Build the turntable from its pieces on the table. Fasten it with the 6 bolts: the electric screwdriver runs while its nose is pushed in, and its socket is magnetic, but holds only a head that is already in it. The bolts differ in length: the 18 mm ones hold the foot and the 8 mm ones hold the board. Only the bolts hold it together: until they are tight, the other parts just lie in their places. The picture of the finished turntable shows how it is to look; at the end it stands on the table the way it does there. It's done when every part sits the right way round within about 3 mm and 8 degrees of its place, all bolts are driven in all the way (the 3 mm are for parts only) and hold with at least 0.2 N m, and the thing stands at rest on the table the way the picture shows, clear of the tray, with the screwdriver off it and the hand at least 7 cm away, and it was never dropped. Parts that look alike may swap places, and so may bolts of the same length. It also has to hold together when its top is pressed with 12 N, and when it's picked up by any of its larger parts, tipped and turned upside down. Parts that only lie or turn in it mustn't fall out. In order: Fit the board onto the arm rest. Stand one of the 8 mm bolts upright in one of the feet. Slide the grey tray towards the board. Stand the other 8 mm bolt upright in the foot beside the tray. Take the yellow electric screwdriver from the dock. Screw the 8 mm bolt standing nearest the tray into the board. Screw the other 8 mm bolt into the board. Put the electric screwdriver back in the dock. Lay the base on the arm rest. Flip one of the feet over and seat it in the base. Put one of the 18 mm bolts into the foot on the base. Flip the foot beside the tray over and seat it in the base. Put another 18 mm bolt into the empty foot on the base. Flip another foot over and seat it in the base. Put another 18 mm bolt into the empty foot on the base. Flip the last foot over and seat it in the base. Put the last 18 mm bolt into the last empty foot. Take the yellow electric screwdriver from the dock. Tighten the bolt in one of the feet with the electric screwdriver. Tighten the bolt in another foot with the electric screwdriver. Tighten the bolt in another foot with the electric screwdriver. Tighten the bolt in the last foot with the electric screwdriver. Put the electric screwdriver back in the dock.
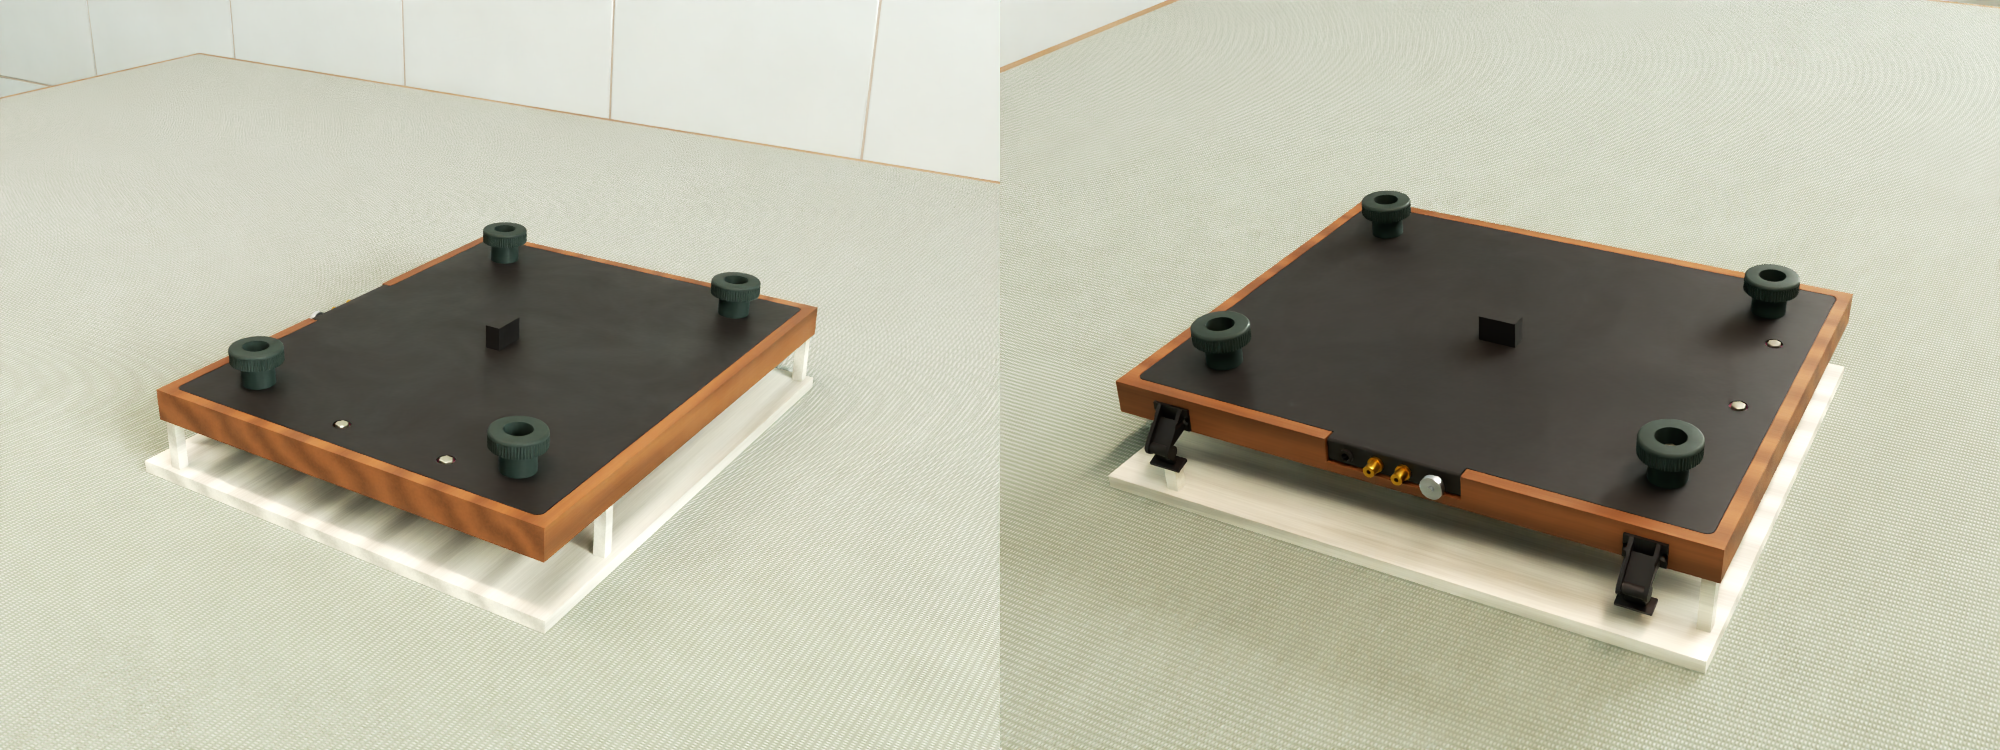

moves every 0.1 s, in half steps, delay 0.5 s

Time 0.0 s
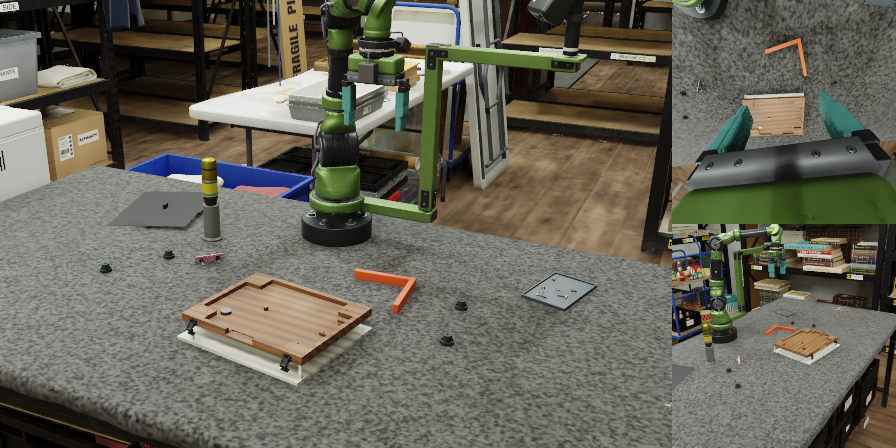C521 R520597622500600499590500456094e503553697

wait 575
R494504494500504500500
R487510483500510500500
R478520470500518500500
R469526460500526500500
R459534455500532500500
R453536456500536500500
R451538462500536500500
R450538470498536500500
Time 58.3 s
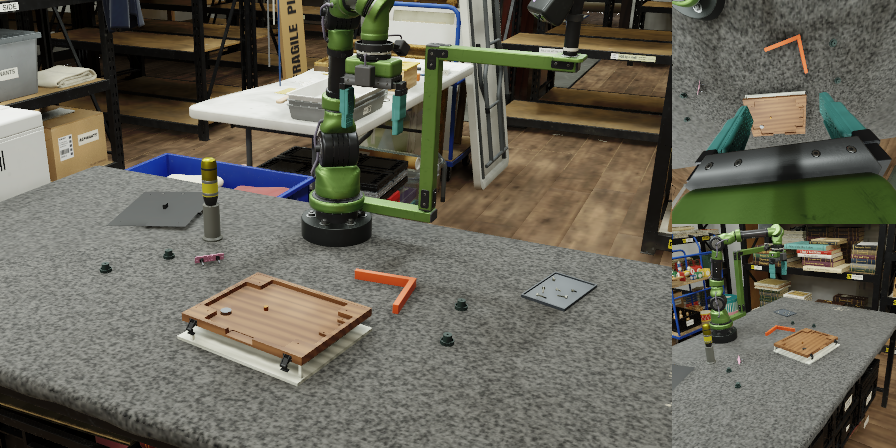C521 R517599618500600500586500450094e504553694

R447540480498538500500
R443540488500538500500
R438540493500536500500
R442538498500534500500
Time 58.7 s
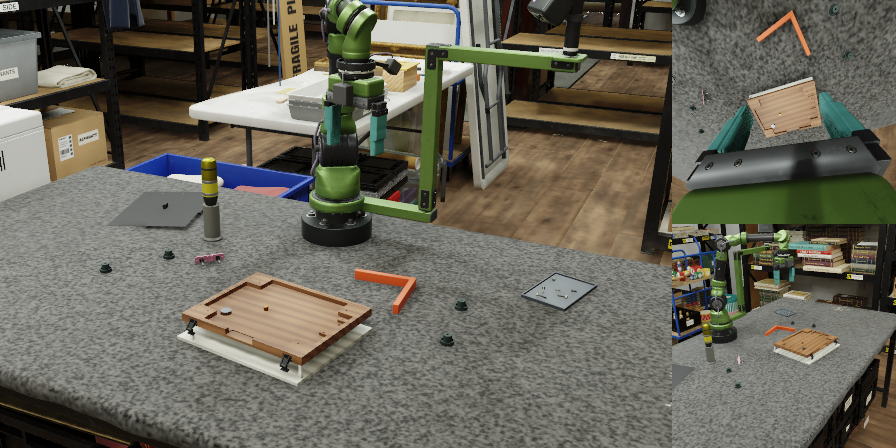C521 R507607609500600500571500430094e503554686

R450532500500530500500
R460524501500522502500
R468520504500518502500
R471518506500516500500
